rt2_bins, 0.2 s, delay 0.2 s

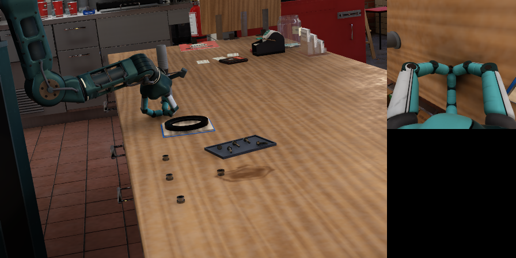R 255 385 767, -5 44 -90, 9 -89 -45, 9, tips 0 -15 136, 10 6 136, -10 6 136. Base. Camera 995 -1219 1194, -36 89 -27, 93 35 -11

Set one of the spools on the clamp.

0 128 124 126 128 128 128 243 128 128 128 128 128 128 128 128 128 128 128 128
